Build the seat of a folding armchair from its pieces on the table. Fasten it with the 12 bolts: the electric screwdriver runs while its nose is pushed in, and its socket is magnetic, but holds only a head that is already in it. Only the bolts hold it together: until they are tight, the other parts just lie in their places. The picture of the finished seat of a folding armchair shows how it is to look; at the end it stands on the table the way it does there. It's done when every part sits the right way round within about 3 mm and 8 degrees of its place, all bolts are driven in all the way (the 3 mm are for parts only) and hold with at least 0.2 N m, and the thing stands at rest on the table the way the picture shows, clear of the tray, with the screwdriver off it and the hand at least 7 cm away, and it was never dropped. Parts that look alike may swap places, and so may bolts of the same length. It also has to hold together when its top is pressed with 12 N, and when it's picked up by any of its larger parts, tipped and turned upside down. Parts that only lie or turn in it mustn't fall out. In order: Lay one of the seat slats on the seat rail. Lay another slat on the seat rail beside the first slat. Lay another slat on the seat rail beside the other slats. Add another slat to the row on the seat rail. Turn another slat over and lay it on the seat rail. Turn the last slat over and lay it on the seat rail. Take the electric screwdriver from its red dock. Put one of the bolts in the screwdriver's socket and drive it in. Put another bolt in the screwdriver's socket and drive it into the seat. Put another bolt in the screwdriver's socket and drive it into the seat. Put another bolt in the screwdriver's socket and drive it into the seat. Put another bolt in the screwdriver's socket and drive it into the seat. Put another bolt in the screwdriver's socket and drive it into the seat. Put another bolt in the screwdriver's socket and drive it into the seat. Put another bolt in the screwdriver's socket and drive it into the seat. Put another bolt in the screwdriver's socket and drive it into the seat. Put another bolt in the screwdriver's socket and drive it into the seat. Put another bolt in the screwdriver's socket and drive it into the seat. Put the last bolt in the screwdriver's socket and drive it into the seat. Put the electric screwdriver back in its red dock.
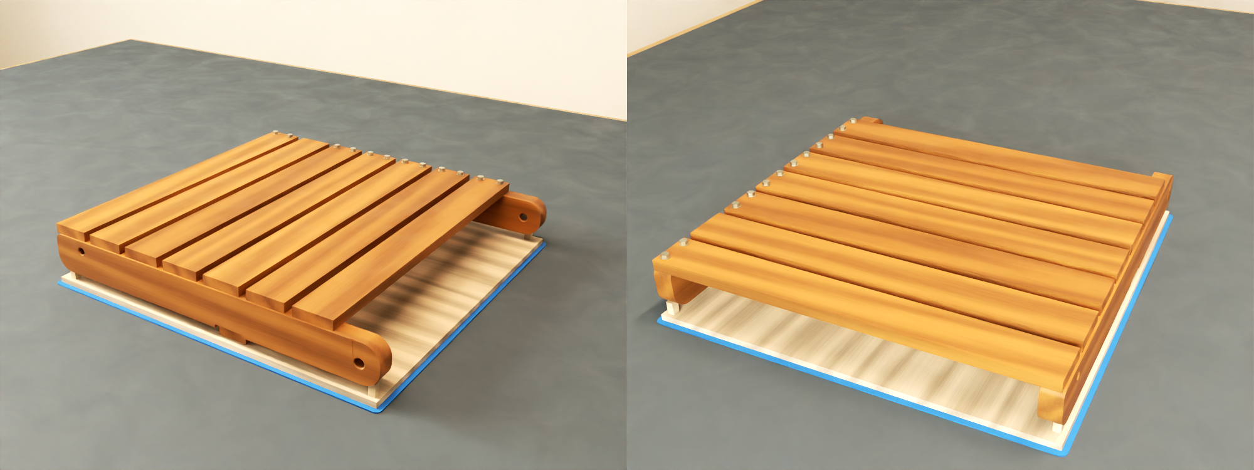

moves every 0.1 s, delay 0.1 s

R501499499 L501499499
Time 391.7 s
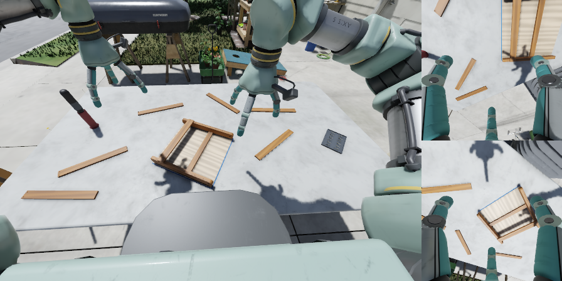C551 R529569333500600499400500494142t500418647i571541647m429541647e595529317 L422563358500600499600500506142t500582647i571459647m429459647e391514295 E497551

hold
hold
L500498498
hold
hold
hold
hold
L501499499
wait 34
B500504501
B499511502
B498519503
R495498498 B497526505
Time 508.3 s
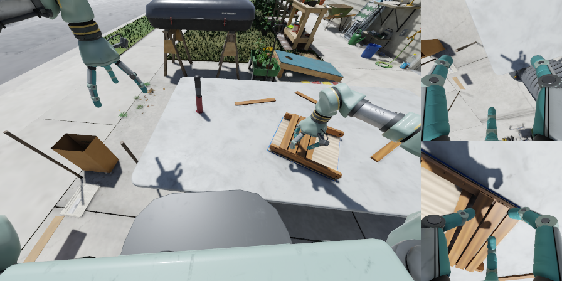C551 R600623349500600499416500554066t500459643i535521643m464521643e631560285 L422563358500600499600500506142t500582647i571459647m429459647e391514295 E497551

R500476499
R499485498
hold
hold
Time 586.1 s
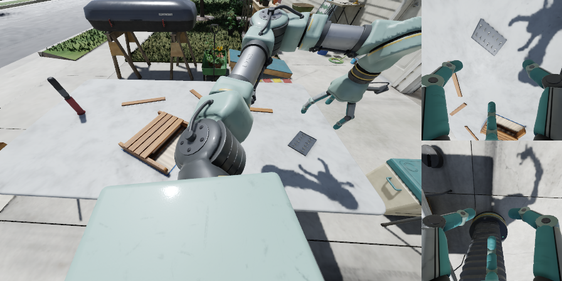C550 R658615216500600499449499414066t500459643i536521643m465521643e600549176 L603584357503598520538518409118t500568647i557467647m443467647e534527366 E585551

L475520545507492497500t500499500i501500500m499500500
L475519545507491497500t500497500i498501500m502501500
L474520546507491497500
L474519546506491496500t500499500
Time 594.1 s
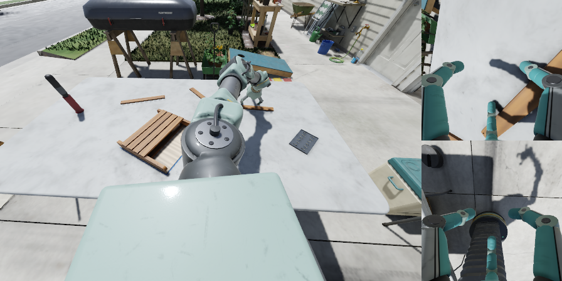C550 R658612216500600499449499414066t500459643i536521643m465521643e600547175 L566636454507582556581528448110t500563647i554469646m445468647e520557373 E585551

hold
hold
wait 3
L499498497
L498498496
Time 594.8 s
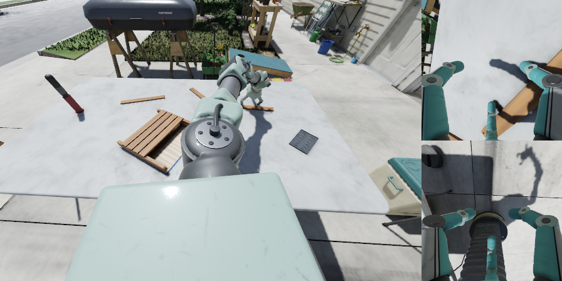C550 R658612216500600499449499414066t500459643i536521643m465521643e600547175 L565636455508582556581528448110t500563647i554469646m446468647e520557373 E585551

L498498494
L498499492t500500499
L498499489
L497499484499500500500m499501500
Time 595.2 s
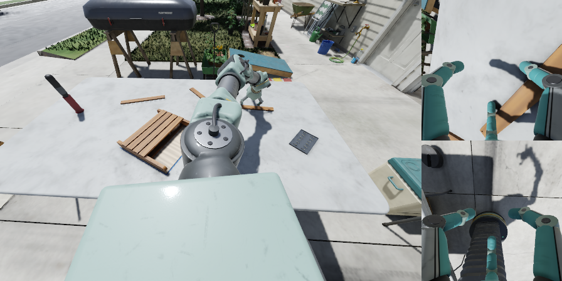C550 R658612216500600499449499414066t500459643i536521643m465521643e600547175 L565636453508582557581528448110t500563646i554469646m446468647e518556374 E585551

L496499479497500500500t500501500
L495499473496500500500
L494499468495500500500m497502500
L494499466494500501500
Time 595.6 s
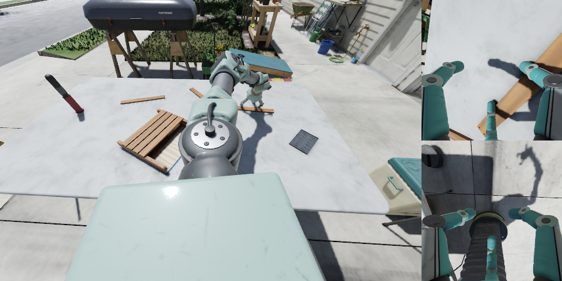C550 R658612216500600499449499414066t500459643i536521643m465521643e600547175 L564637445507584554580527447109t500563646i554469646m447468647e513554375 E585551

L494499466494500501500
L495499466494500501500m496501499
L494499466494500500500
L495499468494500500500
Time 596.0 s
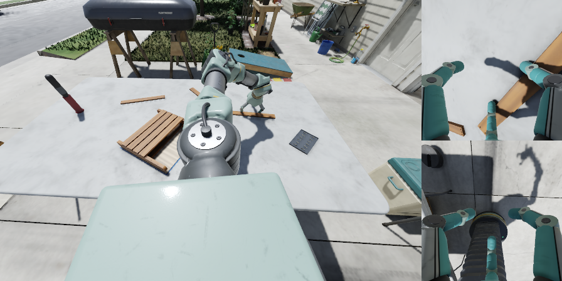C550 R658612216500600499449499414066t500459643i536521643m465521643e600547176 L563637432506588547580524445110t500563646i554469646m446469646e504553376 E585551

L495500472494500501500
L496499479
L497499486497500500500m498501500
hold
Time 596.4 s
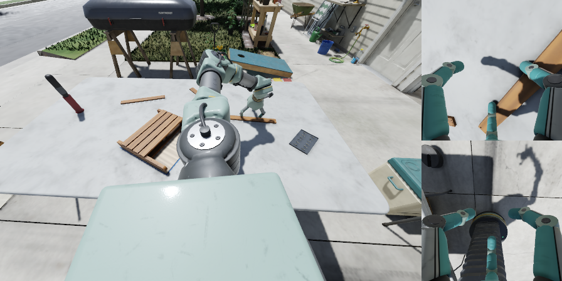C550 R658612216500600499449499414066t500459643i536521643m465521643e600547176 L561637423506591542580521443111t500563646i554469646m444469646e499553376 E585551

L499498497m499501501
hold
hold
hold
Lm499500500
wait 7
L499498500m499500500
L499496502m500501500
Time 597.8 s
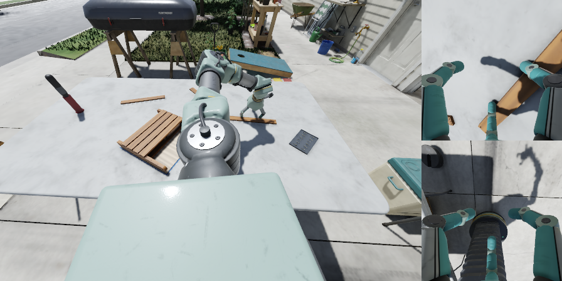C550 R658612216500600499449499414066t500459643i536521643m465521643e600547176 L561637422506591540580520443111t500563646i554469646m445468647e498553376 E585551

L500495503m500500499
L500492503m501500500
L500490502
L499487501
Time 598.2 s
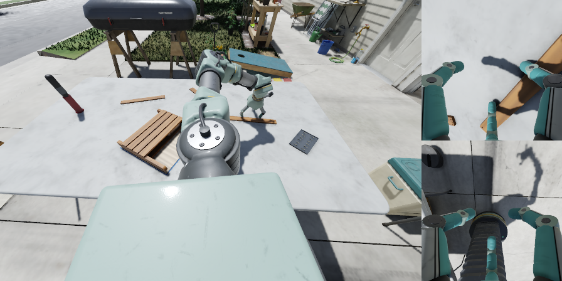C550 R658612216500600499449499414066t500459643i536521643m465521643e600547175 L561636423506591540580520443110t500563646i554469646m445469646e498553376 E585551

L498486501
L499481502
L500475503
L500474503
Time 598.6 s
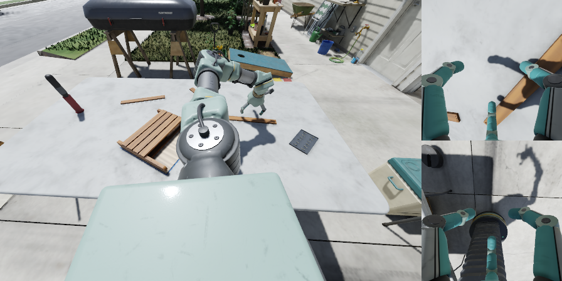C550 R658612216500600499449499414066t500459643i536521643m465521643e600547175 L561631424506591540580520443110t500563646i554469646m445469647e496553376 E585551

L499478503
L499485502
hold
L499496499
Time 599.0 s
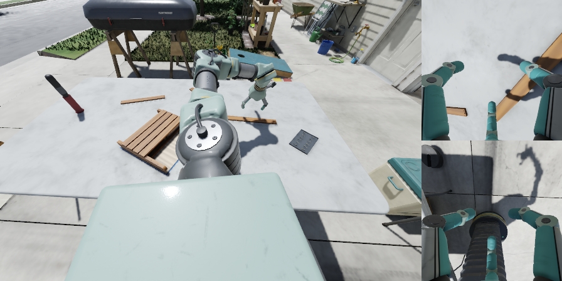C550 R658612216500600499449499414066t500459643i536521643m465521643e600547176 L561624426506591540580520443110t500563646i554469646m445469647e495553376 E585551

hold
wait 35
L499496499
L500490499
L502484498500501501500t500495500i496502500m504502500
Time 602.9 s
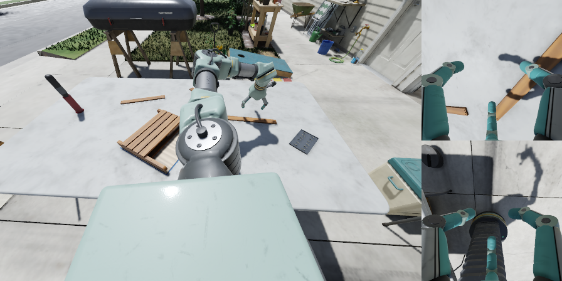C550 R658612216500600499449499414066t500459643i536521643m465521643e600547175 L561623426506591540580520443110t500563646i554469646m445469647e495552376 E585551

L508484493497508504500
L515490488494517508500t500491500i492505500m508504500
L523498484491525511500t500501500i498501500m502501500
L527504482489530512500t500498500i494504500m506503500
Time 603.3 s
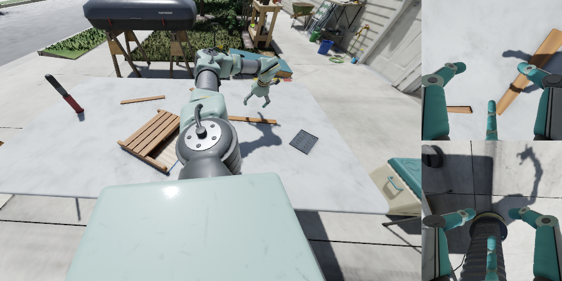C550 R658612216500600499449499414066t500459643i536521643m465521643e601547176 L564619424505593536573521435100t500558646i550471646m450471647e497551376 E585551

L530508480488532511500t500494501i490506500m510506500
L529509479488533510500t500493500i491505500m508505500
L529509479488533508500t500490500i490506499m510506499
L527508480487533507500t500490499i490505498m510505498
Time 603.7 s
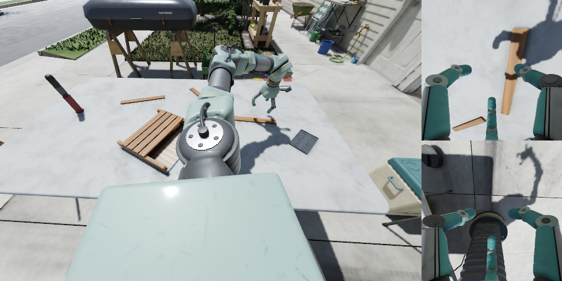C550 R658612216500600499449499414066t500459643i536521643m465521643e600547175 L575622417503598520537518409082t500552647i541477646m458476647e511549375 E585551

L526510482487533505500t500488499i489506498m511506498
L522513484488531503500t500489499i490506498m510506499
L510519488492520502500t500492499i492505496m508505497
L499522493
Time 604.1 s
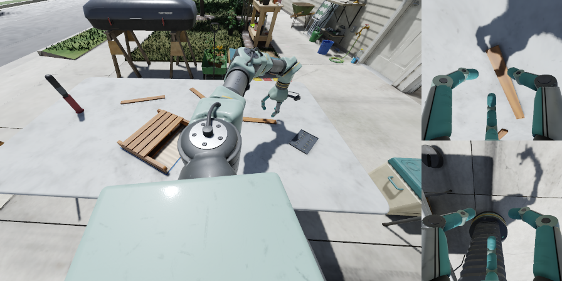C550 R658612216500600499449499414066t500459643i536521643m465521643e600547175 L586627411500600503494503400055t500539646i529483644m470483645e528551371 E585551

L493520497t500498499i498501498m502501498
L493513498i500500499m501500499
L495506498t500499499i500500499m500500499
Lt500499499m500500499
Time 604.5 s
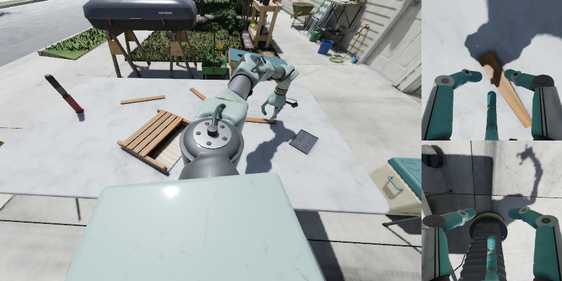C550 R658612216500600499449499414066t500459643i536521643m465521643e600547175 L585635409499600499487499401045t500534645i524486641m475486642e530555370 E585551

Lt500499499i500500499m500500499
Lt500499499i500500499m500500499
Li500500499m500500499
Lt500500499i500500499m500500499
Lt500500499i500500499m500500499
Lt500500499
Lt500499499i500500499m500500499
Lt500499499i499500499
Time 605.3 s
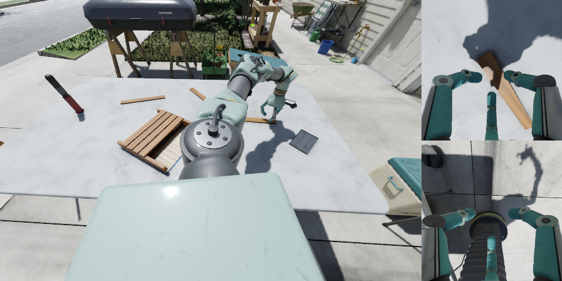C550 R658612216500600499449499414066t500459643i536521643m465521643e600547175 L585635409499600500487499401043t500532642i524486638m476486639e530555370 E585551

Lt500506498i509494501m491495500
Li510494502m491495501
hold
hold
hold
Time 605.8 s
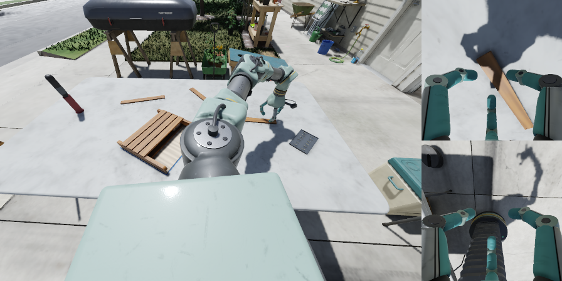C550 R658612216500600499449499414066t500459643i536521643m465521643e600547175 L585635409500600500487499401058t500537640i532481640m468482640e530555370 E585551

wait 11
L496498499
L492499499
L483499500
L474499502
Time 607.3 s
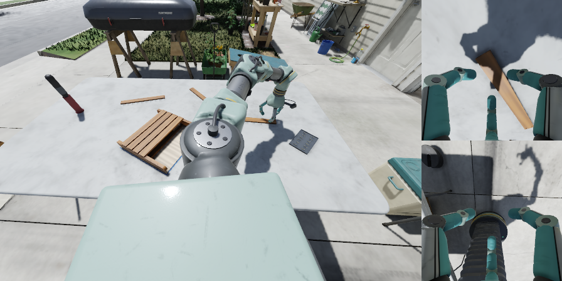C550 R658612216500600499449499414066t500459643i536521643m465521643e600547175 L584636409499600500487499401060t500538640i533481640m467481640e528555371 E585551

L466500503
L462501505500501499500
L461502505
L461503505
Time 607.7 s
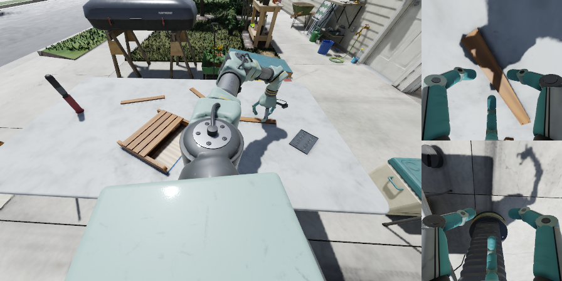C550 R658612216500600499449499414066t500459643i536521643m465521643e600547175 L575636410500600500487500401060t500538640i533481640m467481640e517554374 E585551

L469505503
L480506502
L491506500
L496505500
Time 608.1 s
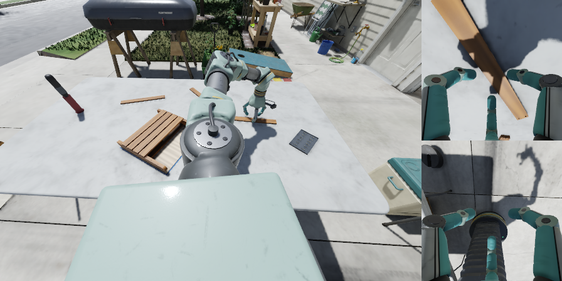C550 R658612216500600499449499414066t500459643i536521643m465521643e601547175 L561639412500600500486500401060t500538640i533481640m467481640e507554376 E585551

L498502499
L498500499
hold
hold
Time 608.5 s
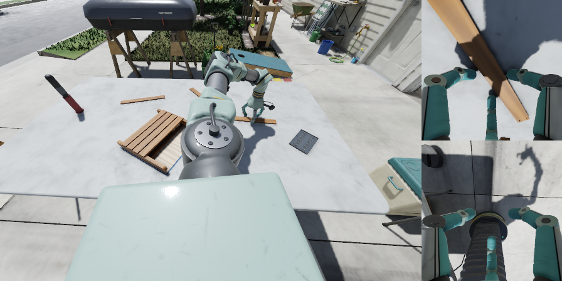C550 R658612216500600499449499414066t500459643i536521643m465521643e600547175 L560641413500600500486500401060t500538640i533481640m467481640e506554375 E585551

hold
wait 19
L499499499
L498500499
L499501499
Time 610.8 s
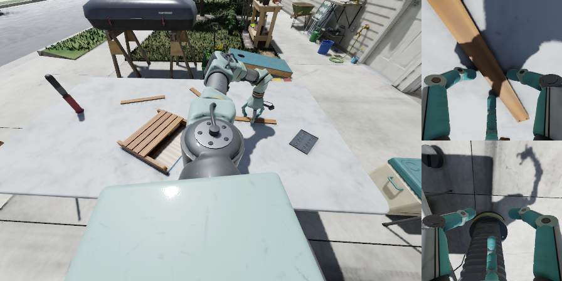C550 R658612216500600499449499414066t500459643i536521643m465521643e600547175 L560641413500600500486500401060t500538640i533481640m467481640e506554376 E585551

L499501498
L499501498
L498501498
L499501498
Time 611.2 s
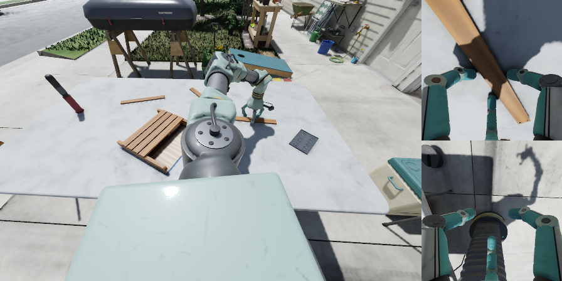C550 R658612216500600499449499414066t500459643i536521643m465521643e600547175 L560642413500600500486500401060t500538640i533481640m467481640e507554375 E585551

L499502498
L499498499
hold
L500498499
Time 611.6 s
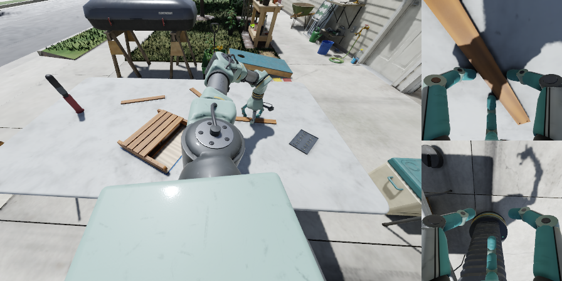C550 R658612216500600499449500414066t500459643i536521643m465521643e601547176 L560642413500600500486500401060t500538640i533480640m468481640e507555376 E585551

Lm499500500
hold
hold
Lm499499501
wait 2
Li498501498m501500498
L499499499t500498498i499501500m501500500
L499500499t500496499i495503499m505503499
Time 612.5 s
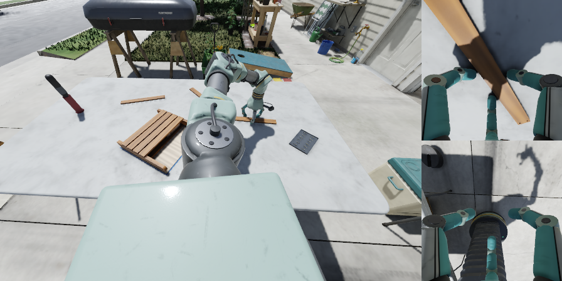C550 R658612216500600499449499414066t500459643i536521643m465521643e600547176 L560642413500600500486500401061t500538640i533481640m467481640e507555376 E585551

L499501499t500493498i492505498m508505498
L499502498m508505497
L499502498i495503498
L499502499501500500500t500497499i496502498m504502499
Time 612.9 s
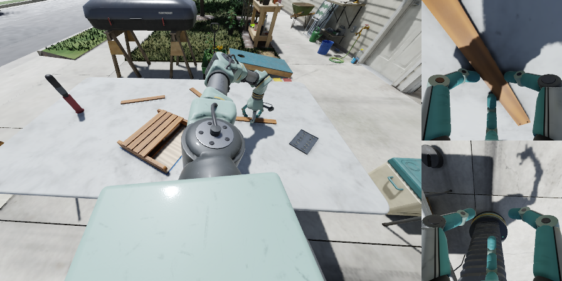C550 R658612216500600499449499414066t500459643i536521643m465521643e600547176 L560643413500600500486500401046t500532638i526485638m473485637e507555376 E585551

L499503500t500497498i497502497m503502498
L498503500i497502497
Lt500495497i496503493m505503493
Lt500490494i494505494m507505493
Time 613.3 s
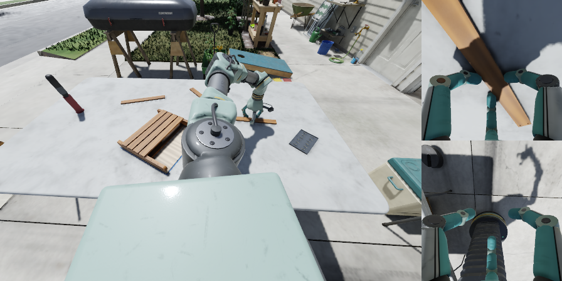C550 R658612216500600499449500414066t500459643i536521643m465521643e601547176 L560643413500600500486500401042t500532636i523486635m477486636e508555376 E585551

L499499499
L499495499
L499491499m503504498
L500488498
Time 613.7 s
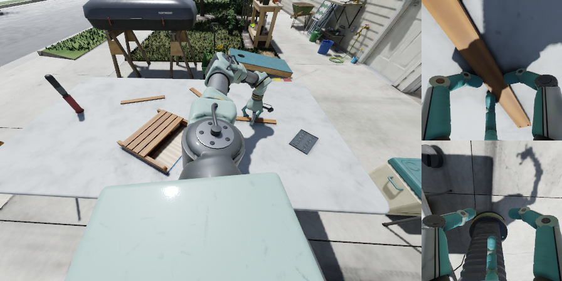C550 R658612216500600499449499414066t500459643i536521643m465521643e600547176 L560644412500600500486500401037t500530633i520486631m481486631e507555375 E585551

L499482498
L498477498
L497480499
hold
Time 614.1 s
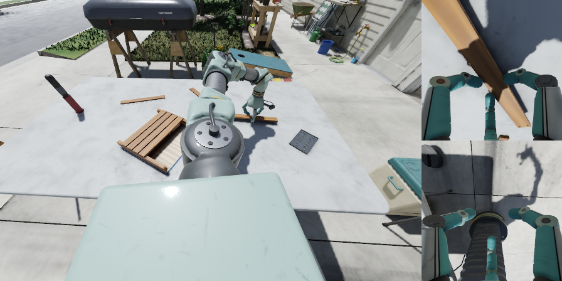C550 R658612216500600499449499414066t500459643i536521643m465521643e600547175 L560638412500600500486500401036t500530633i519485631m481485631e504554376 E585551

L499496499
hold
hold
hold
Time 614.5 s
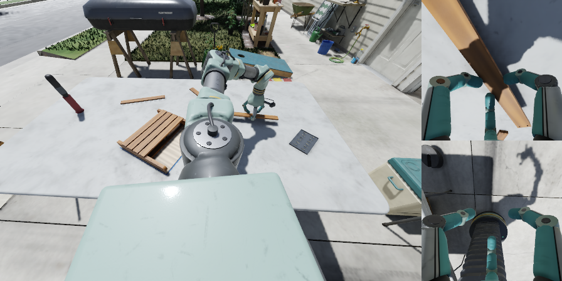C550 R658612216500600499449499414066t500459643i536521643m465521643e600547175 L560636412500600500486500401036t500530633i519485631m481485631e504553376 E585551

hold
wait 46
L499495498
L500485499
L501473499
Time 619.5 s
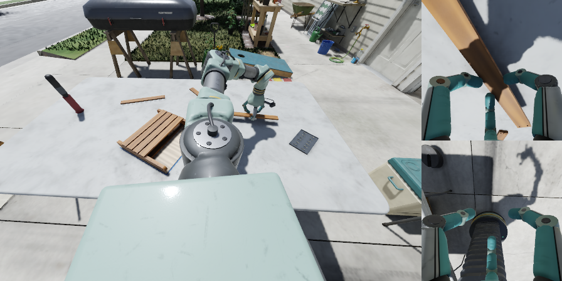C550 R658612216500600499449499414066t500459643i536521643m465521643e600547175 L560635412500600500486500401036t500530633i519485631m481485631e503553376 E585551

L501458498
L500450497
L500453498
L500464499
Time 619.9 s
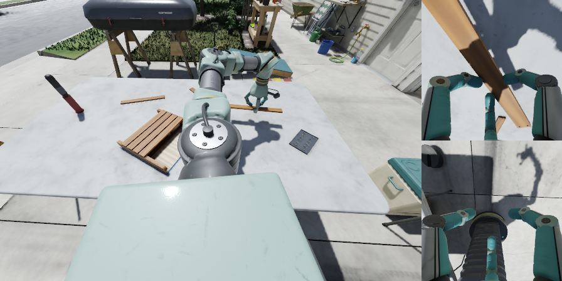C550 R658612216500600499449499414066t500459643i536521643m465521643e600547175 L560620412500600500486500401036t500530633i519485631m481485631e500551376 E585551

L499480500
L499491500
hold
hold
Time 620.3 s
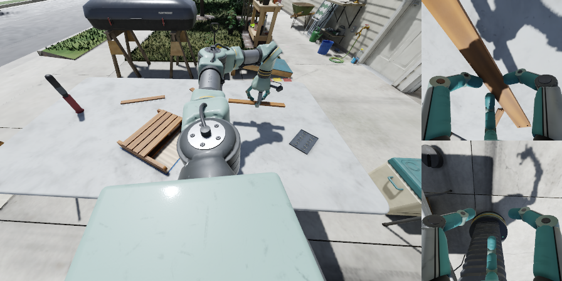C550 R658612216500600499449499414066t500459643i536521643m465521643e600547176 L560614412500600500486500401036t500530633i519485631m481485631e499550376 E585551

hold
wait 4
B500500503
B499498512
B498496525
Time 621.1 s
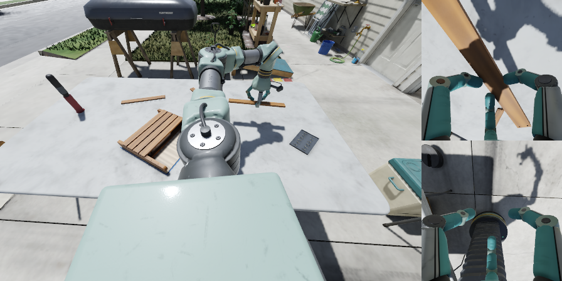C550 R658612216500600499449499414066t500459643i536521643m465521643e600547175 L560614412500600500486500401036t500530633i519485631m481485631e500550376 E585551

B497495538
B497493549
B496491559
B496490567
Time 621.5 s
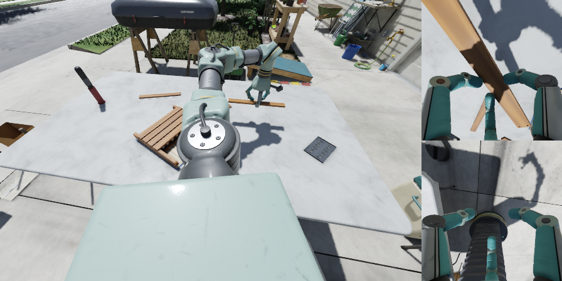C550 R658612216500600499449499414066t500459643i536521643m465521643e600547175 L560614412500600500486500401036t500530633i519485631m481485631e499550376 E585551

B495490573
B495489576
B495489576
B495490574
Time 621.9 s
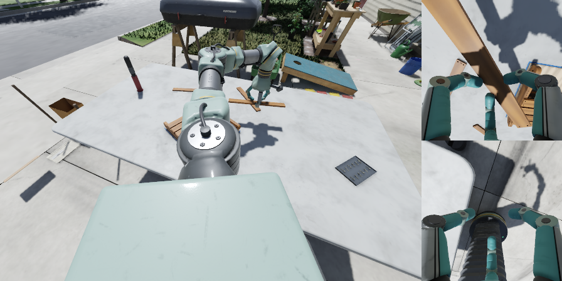C551 R658612216500600499449499414066t500459643i536521643m465521643e599547173 L560614412500600500486500401036t500530633i519485631m481485631e504550376 E585550

B495490569
B496491563
B497492554
B497494543
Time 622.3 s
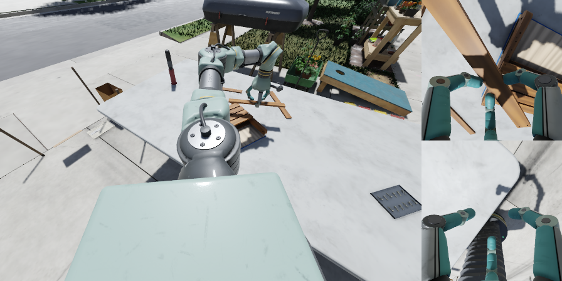C550 R658612216500600499449499414066t500459643i536521643m465521643e600547174 L561613412500600500486500401036t500529633i519485631m481485631e503550376 E585551

B498496531
B499498519
B499499509
B499500510
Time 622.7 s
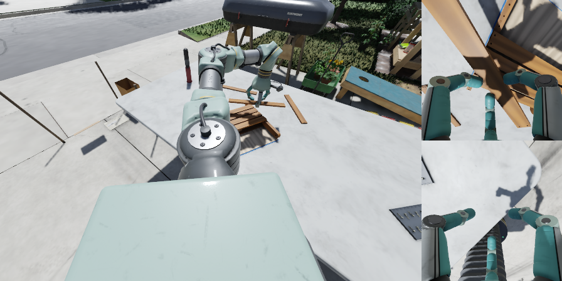C550 R658612216500600499449499414066t500459643i536521643m465521643e601547175 L561614412500600500486500401036t500529633i519485631m481485631e500550376 E585551

B500500521
B500499535
B499499546
B499500556
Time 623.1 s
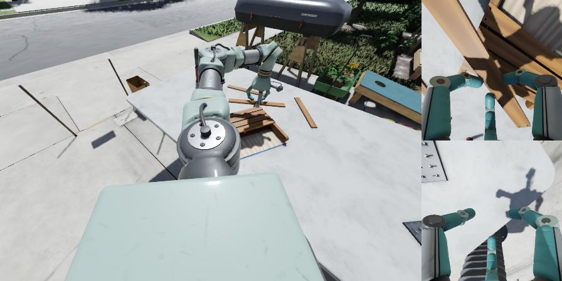C550 R658612216500600499449499414066t500459643i536521643m465521643e599547174 L560614412500600500486500401036t500529633i519485631m481485631e502550376 E585551

B499500565
B498500572
B498499575
B499499576
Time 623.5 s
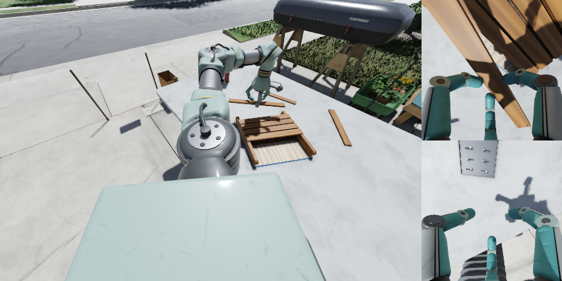C550 R658612216500600499449499414066t500459643i536521643m465521643e599547172 L560614412500600500486500401036t500529633i519485631m481485631e503550376 E585551

L499497497500500500500 B499499575
B498500571
B498500564
B499500556
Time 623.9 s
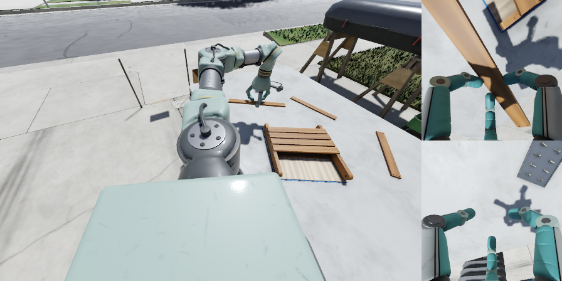C550 R658612216500600499449499414066t500459643i536521643m465521643e599547173 L560613412500600500486500401036t500529633i519485631m481485631e503550376 E585551

L499498499 B499500547
B500500535
B500499522
hold
